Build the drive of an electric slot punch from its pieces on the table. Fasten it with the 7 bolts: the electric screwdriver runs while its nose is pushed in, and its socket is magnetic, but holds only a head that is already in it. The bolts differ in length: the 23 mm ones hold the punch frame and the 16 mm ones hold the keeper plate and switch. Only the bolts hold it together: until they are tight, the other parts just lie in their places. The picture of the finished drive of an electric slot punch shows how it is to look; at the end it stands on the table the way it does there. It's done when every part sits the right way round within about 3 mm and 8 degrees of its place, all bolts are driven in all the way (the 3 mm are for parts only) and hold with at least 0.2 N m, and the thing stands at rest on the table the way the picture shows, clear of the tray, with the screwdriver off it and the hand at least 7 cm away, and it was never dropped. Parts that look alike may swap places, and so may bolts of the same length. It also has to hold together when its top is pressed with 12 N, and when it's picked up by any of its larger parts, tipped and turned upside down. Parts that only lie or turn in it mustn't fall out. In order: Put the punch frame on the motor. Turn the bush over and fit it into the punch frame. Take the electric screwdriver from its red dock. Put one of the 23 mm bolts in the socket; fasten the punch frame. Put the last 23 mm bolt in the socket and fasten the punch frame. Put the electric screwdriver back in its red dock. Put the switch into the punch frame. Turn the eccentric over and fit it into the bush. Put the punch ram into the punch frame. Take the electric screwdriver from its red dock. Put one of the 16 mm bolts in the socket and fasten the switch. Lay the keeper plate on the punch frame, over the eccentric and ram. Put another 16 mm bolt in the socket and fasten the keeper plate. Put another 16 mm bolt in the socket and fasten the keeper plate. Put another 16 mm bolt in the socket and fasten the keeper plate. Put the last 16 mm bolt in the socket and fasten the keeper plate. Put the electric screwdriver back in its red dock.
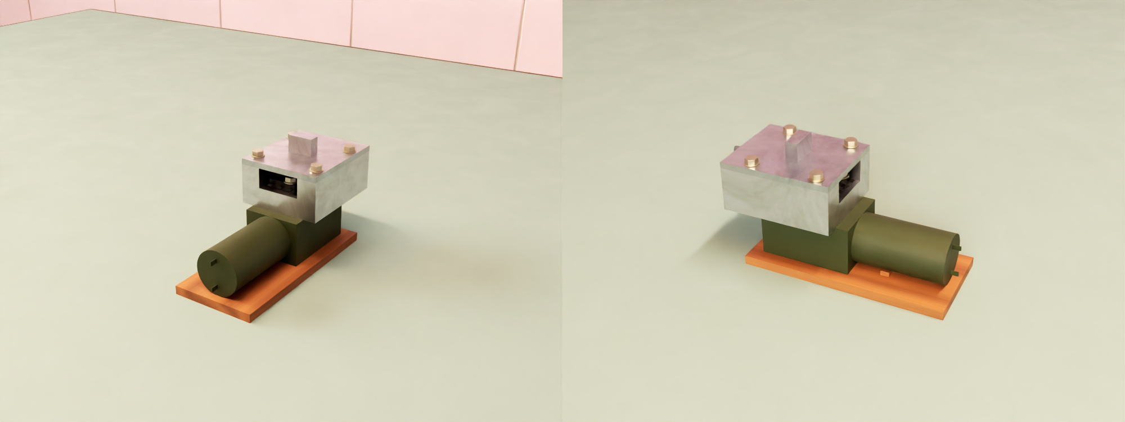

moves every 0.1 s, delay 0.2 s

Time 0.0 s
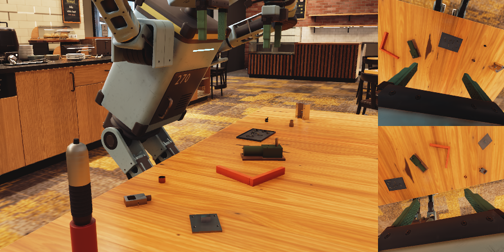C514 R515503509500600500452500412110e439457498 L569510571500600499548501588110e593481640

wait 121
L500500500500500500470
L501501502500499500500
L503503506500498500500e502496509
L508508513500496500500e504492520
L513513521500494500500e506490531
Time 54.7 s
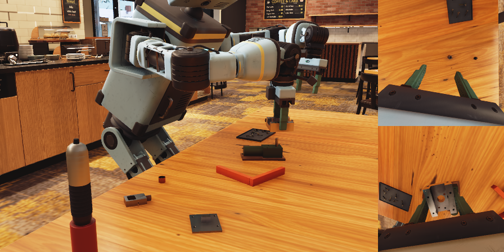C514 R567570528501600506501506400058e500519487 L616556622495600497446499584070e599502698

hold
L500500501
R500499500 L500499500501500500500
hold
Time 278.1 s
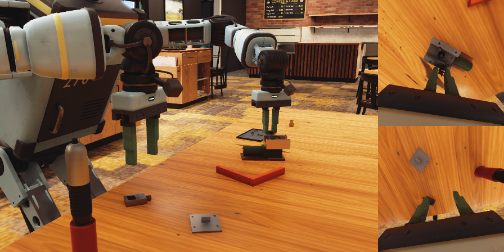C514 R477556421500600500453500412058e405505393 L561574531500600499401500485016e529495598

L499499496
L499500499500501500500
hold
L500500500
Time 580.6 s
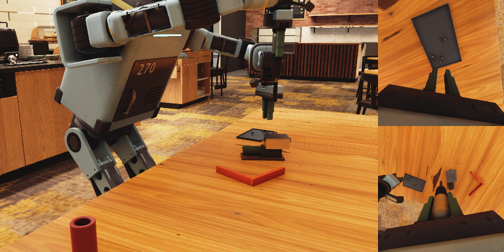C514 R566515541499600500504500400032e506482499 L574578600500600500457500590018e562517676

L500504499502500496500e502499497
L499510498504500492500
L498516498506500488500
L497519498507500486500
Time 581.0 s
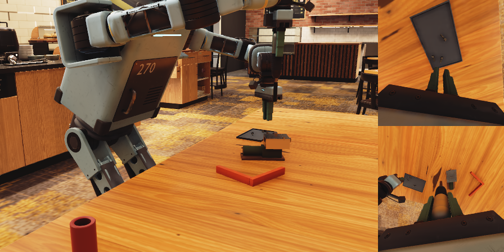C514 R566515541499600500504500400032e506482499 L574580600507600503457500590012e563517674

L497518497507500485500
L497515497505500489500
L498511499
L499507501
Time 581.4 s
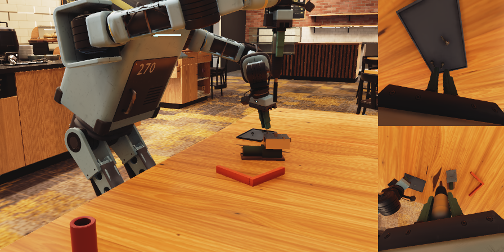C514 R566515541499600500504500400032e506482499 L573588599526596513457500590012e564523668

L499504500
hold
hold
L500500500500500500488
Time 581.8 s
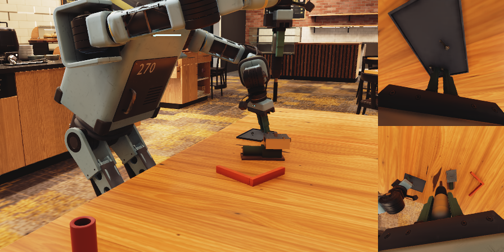C514 R566515541499600500504500400032e506482499 L572590599526596513457500590012e564524667

hold
hold
hold
hold
hold
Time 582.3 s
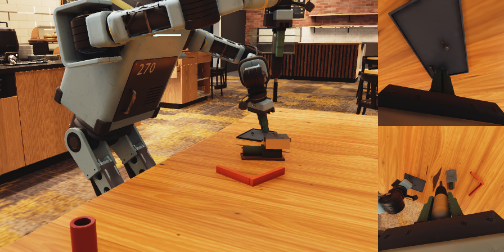C514 R566515541499600500504500400032e506482499 L572590599526596513457500590003e564524667

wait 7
L500499500
L500495501
L500488500
L500483497498499500500
L499480490493496501500e502490503
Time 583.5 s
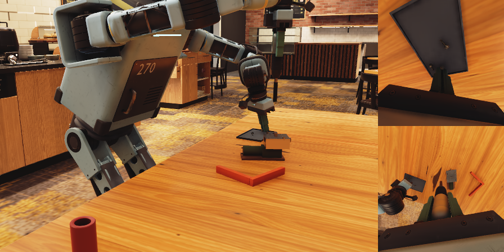C514 R566515541499600500504500400032e506482499 L572587599527596513457500590003e564523668

L497480480486492503500
L496483468478487505500
L495487461473483508500
L496487457470481510500
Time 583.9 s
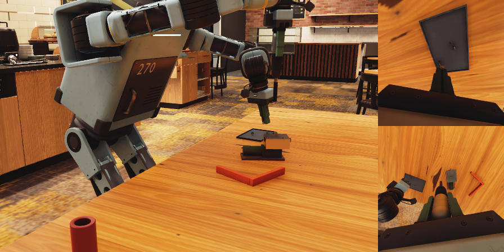C514 R566515541499600500504500400032e506482499 L571579590522598496446516583003e564521669

L497487455470481512500e495507506
L496487455470482514500
L495486456470483516500
L495486456471484518500
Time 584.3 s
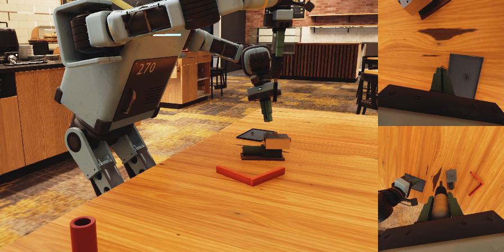C514 R566515541499600500504500400032e505482499 L569573571511590458421533552003e562524671

L496486457472485520500e495518497
L495486459473486522500
L495487462475488521500
L497488467479491518500
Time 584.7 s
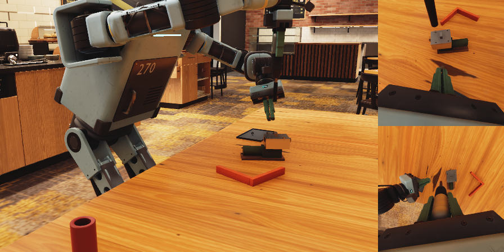C514 R566516540499600500504500400032e506483499 L567567552500568426404520519003e560532670

L498491475484494515500
L499494485490496510500
L499497493495498505500
hold
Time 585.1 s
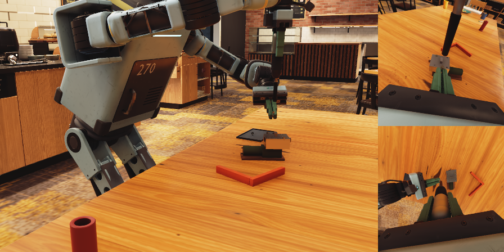C514 R566515541499600500504500400032e506483499 L566563541495547412400501506003e557540666

L499500499499500500500
hold
L500500500
hold
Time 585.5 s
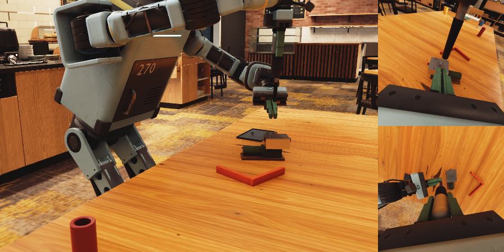C514 R566515541499600500504500400032e506483499 L566562540495545411400500506003e557541666

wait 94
R499500500
R499501500
R499505499e498499496
R498510499 Le501496500
R498513499
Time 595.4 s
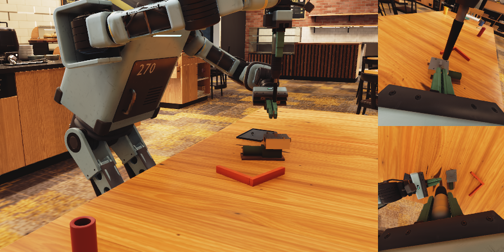C514 R566517540499600499504500400032e505483499 L566562540495545411400500506003e557541666

R500515500
R500514500500495500500
R500505501500486500500
R500500501500478500500e500498500
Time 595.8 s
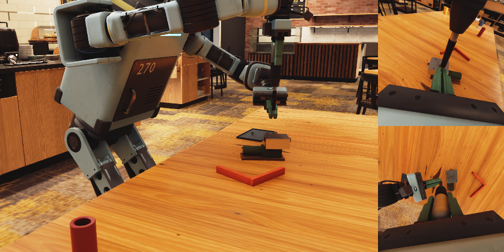C514 R566523540499600500507500400032e505486497 L566563540495545411400500506003e557540666

R499500501500472500500 Le500500500
R499500500500469500500
R500497499500467500500
R500505499500466501500
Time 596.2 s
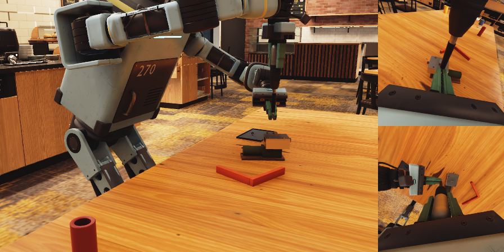C514 R566522541500600499546499411032e505483497 L566562540495545411400500506003e557539666

R501501500500466500500
R500501501500469500500 L500498501
R500501502500473500500
R500501501500485500500
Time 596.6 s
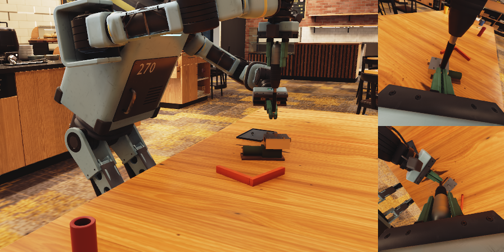C514 R566523540499600499580500440032e505485497 L566563540495546411400500506003e557540666

R500501500500499500500
R499501499500516500500
R499500500500532500500
R500500500500542500500
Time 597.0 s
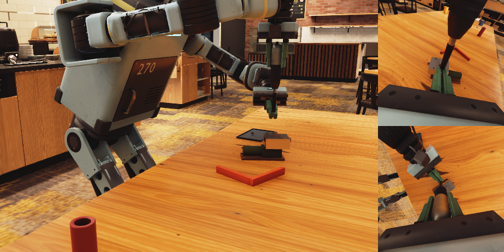C514 R566524540499600499585500447032e505486497 L566563540495545411400500506003e557540666

R500500500500546500500e499498499
R500500500500544500500
R500500499500539500500
R499500499500529500500
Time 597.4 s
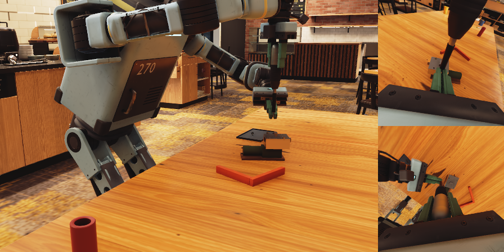C514 R566524540499600499534500406032e505486497 L566563540495545411400500506003e557540666

R499501499500518500500
R499501500500508500500
hold
hold
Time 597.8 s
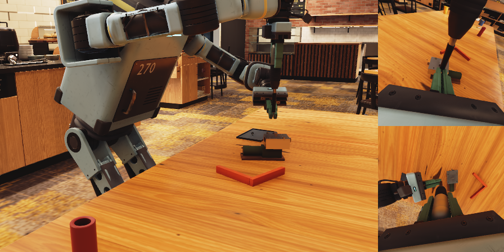C514 R566524540499600500505500400032e505486496 L566563540494546411400500506003e557540666

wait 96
L500499500500500500540
L500499500500500500540
L500499500499500500540
L500499500499500500540
L500499500500500500540
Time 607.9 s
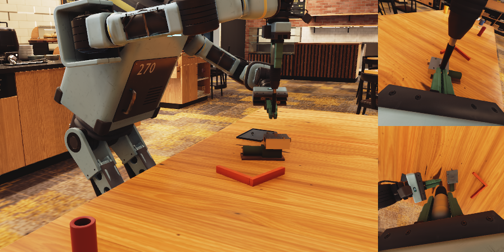C514 R566524540500600500504500400032e505486496 L566563540495546411400500506003e557540666

L500499500500500500540
L499500500500500500540
L499501501500500500540
L500501501500500500540
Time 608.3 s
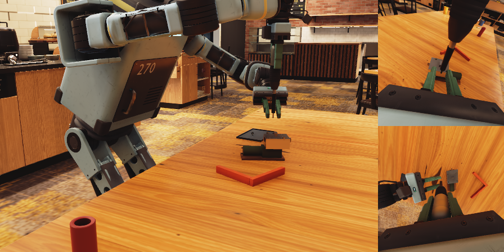C514 R565524540499600500504500400032e505487496 L566562540495545411400500506031e557540666

L500501500500500500539
hold
hold
hold
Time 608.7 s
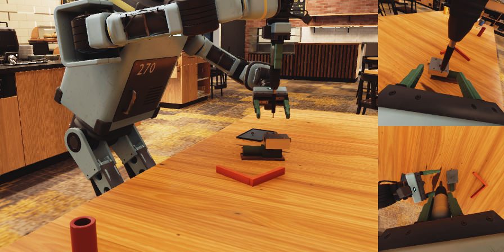C514 R565524540499600500504500400032e505487496 L566562540495545411400500506092e557540666

hold
L500501500
L500508498
R500500499 L500516495
R497503495 L500524493501500500500
R494507490e495502488 L500529491502500500500
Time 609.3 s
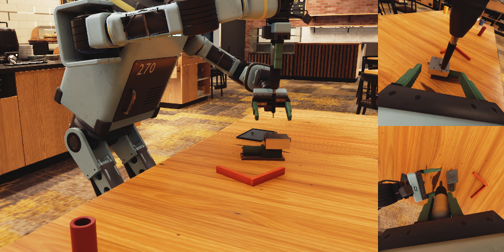C514 R565524540499600500504500400032e505486496 L566565539495545411400500506092e557540665

R491510485 L500526486
R489511482 L500518482
R489512483 L499512483
R492509488 L500506486
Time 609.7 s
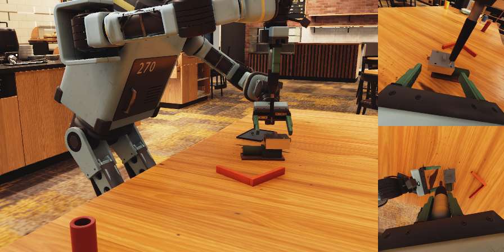C514 R562529534499600500504500400032e502489489 L565577533494547412400500506092e555546658

R495507494 L500505490
R498504498 L500504495
R500501500 L500502498
R500500501
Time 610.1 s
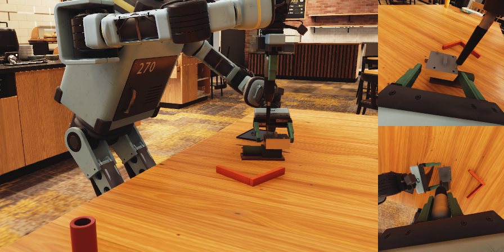C514 R559532531499600500504500400032e500492485 L565579528494547412400500506092e554548653

hold
L500499500500500500460
L500499500500500500460
L500500500500500500460
L500500500500500500460
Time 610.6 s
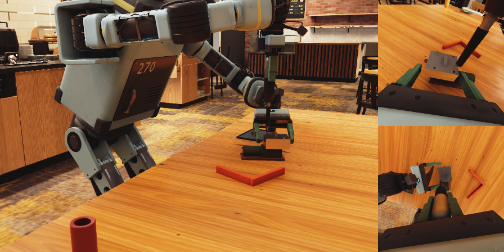C514 R559533531499600500504500400032e500492485 L565579528494547412400500506083e554548653

L500500500500500500490
L500500500500500500490
L500500500500500500490
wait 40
R501500499
R501501499
R500503500
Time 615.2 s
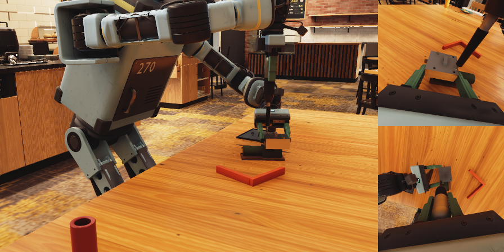C514 R559533531499600500504500400032e500492485 L565579528494547412400500506070e554548653

R499504500
R499505500
R499504500
R499503500
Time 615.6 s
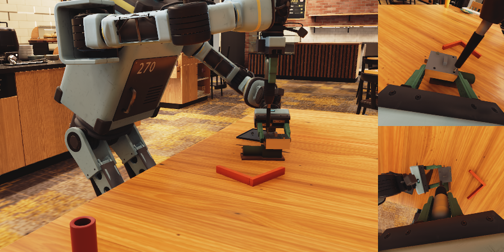C514 R560534531499600500504500400032e500493484 L565579528494547412400500506070e554548653

R500502500
R500501500
hold
hold
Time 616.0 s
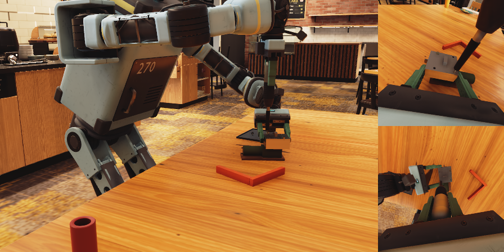C514 R559536531499600500504500400032e499494484 L565579528494547412400500506070e554548653

R500499500
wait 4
R500501500
R500504500
R500507500
R500507500
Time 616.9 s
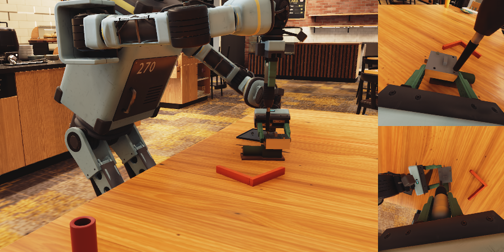C514 R559537531499600500504500400032e499494484 L565579528494547412400500506070e554548653

R500508500
hold
R500504500
R500504500
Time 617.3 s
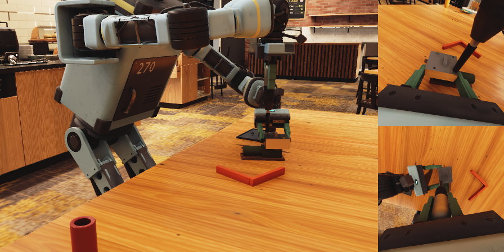C514 R559539531499600500505500400032e499495484 L565579528494547412400500506070e554548653

R500505500
hold
R500505500
hold
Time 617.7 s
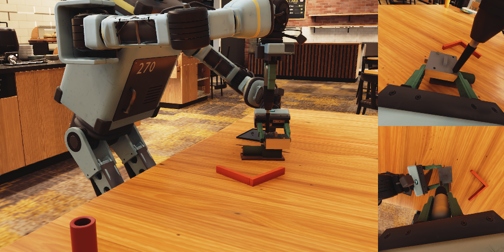C514 R559539531499600500505500400032e499495484 L565579528494547412400500506070e554548653

R500505500
hold
R500505500
hold
